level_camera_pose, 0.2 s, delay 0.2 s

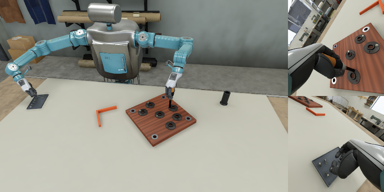R -776 749 964, 27 95 14, 48 -1 -88, 5, tips 18 33 107, 18 61 108, 6 44 74. L 138 655 807, 7 100 -6, 51 2 86, 20, tips 15 -23 124, 24 -59 126, 6 -56 125. Base. Camera 1550, -2 63 78, 100 3 0
R306687491527595514548499412005t500500500i500500500m500500500 L534664452507600494551502586020t500500500i500500500m500500500 B500500500

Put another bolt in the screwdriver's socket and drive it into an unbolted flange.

Rt500500501m500499500 L534666452507600494551501586004t503470491i497517493m499510495
